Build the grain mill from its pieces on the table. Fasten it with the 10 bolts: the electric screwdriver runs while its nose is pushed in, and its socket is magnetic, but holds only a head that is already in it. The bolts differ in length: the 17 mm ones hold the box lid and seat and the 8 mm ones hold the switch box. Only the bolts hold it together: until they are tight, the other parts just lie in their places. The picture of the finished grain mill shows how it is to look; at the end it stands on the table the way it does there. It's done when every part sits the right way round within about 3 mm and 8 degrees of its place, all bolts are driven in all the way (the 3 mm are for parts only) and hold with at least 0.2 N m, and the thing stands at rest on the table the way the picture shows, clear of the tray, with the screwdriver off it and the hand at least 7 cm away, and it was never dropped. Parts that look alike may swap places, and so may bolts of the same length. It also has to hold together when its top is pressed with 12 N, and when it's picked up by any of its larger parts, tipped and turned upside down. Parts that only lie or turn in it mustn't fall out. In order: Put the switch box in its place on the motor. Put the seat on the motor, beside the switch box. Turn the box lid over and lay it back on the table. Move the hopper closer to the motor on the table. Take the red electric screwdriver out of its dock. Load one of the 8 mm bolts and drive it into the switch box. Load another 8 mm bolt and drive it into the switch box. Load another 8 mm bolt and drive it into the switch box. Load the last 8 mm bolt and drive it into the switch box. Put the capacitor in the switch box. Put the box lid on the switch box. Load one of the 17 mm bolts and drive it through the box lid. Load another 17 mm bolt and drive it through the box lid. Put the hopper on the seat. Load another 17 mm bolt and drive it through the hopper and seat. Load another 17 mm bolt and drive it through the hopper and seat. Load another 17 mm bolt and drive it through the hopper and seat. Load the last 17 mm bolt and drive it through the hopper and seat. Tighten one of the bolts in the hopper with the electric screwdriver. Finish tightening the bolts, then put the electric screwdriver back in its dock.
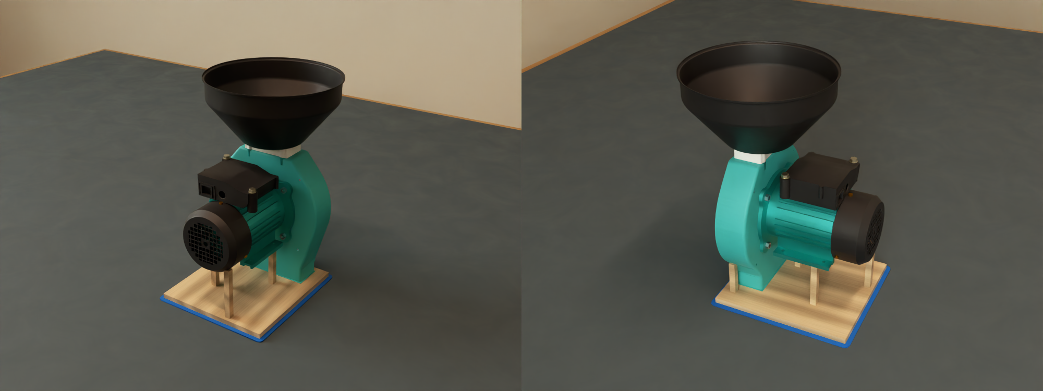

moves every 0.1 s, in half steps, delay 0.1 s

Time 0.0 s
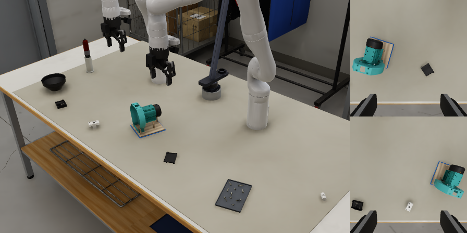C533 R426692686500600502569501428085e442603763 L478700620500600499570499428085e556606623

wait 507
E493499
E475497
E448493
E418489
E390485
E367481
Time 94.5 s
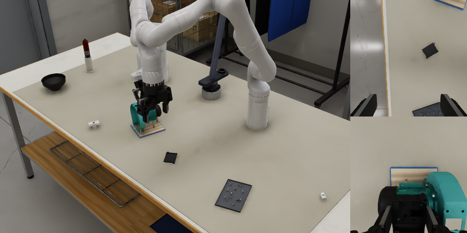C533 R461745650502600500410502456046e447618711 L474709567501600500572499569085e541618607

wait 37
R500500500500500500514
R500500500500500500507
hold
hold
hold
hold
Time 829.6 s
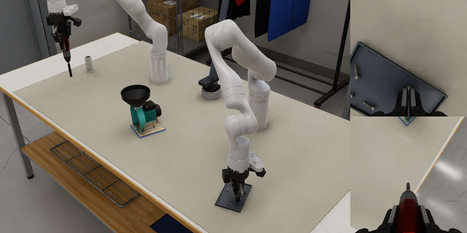C533 R375679670502600501472501404030e420618731 L545772527499600500513500401002e535637583

R559484468 L486474514506522503500
R572482464 L481476526510532504500
R581484459 L472476534513544510500
R583486458 L468482541516554513500
R583490458 L465488547516560515500
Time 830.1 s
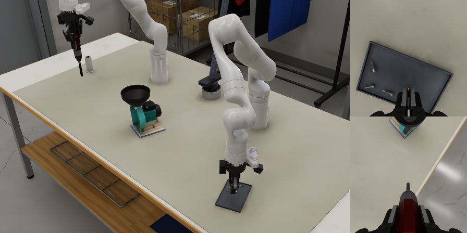C533 R390675662502600501472501404030e426616729 L541766532496600507489506401002e539634585

R584490459 L464490549514562517500
R587492459 L464488549513562521500
R587498456 L461488549514562522500
R587502456 L460486547513562524500
R586506458 L460486550513562527500
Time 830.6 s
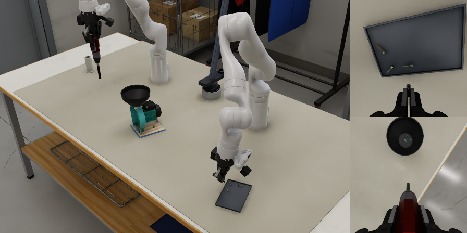C533 R412674651502600501472501404030e435615723 L532763544488596524437511423002e546631583

R584508456 L461486551510560530500
R586512455 L463488550509558531500
R586514455499500499500 L461488549509556534500
R587518456 L462488547510556535500
R587522456 L462488547509556537500
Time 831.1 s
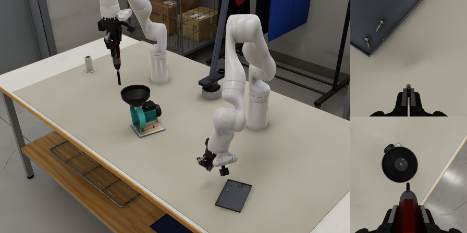C533 R434677640502600501472501404030e443616715 L522759556482590540405495468002e552632579

R586526458 L462488547506554540500
R584528459 L461488549505552541500
R584534459 L462488547503552542500
R576538465 L461488549503550545500
R562538471 L461488549505548547500
